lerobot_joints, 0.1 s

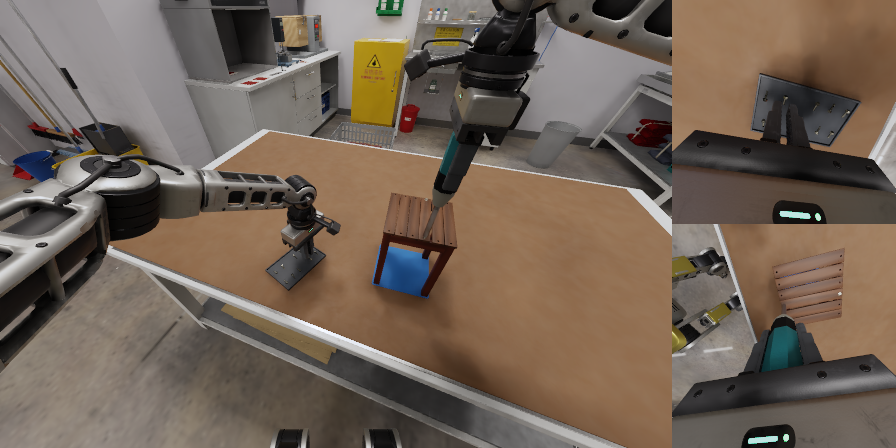R joints 108 43 -85 101 -73 104 -13, 421 -176 345, 0 0 -100, 96 -28 0, 34. L joints 83 13 -114 63 -85 64 -77, 521 80 30, 0 0 -100, -80 61 0, 9. Torso joints 412. Base. Head 0 44. Camera 122 0 529, 72 0 -70, 0 -100 0
{"right_j1.pos": 108.1, "right_j2.pos": 43.0, "right_j3.pos": -85.3, "right_j4.pos": 101.4, "right_j5.pos": -73.4, "right_j6.pos": 103.8, "right_j7.pos": -12.8, "right_grip.pos": 31, "left_j1.pos": 83.0, "left_j2.pos": 12.6, "left_j3.pos": -113.9, "left_j4.pos": 63.1, "left_j5.pos": -84.5, "left_j6.pos": 64.1, "left_j7.pos": -76.6, "left_grip.pos": 8, "t1.pos": 412.3, "forward.pos": 0.0, "left.pos": 0.0, "turn_left.pos": 0.0, "pan.pos": -0.1, "tilt.pos": 44.1}

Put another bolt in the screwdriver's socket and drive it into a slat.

{"right_j1.pos": 107.7, "right_j2.pos": 43.0, "right_j3.pos": -85.6, "right_j4.pos": 101.5, "right_j5.pos": -73.5, "right_j6.pos": 103.7, "right_j7.pos": -12.9, "right_grip.pos": 1, "left_j1.pos": 83.0, "left_j2.pos": 12.6, "left_j3.pos": -113.9, "left_j4.pos": 63.0, "left_j5.pos": -84.5, "left_j6.pos": 64.1, "left_j7.pos": -76.6, "left_grip.pos": 9, "t1.pos": 412.1, "forward.pos": 0.0, "left.pos": 0.0, "turn_left.pos": 0.0, "pan.pos": -0.1, "tilt.pos": 44.1}
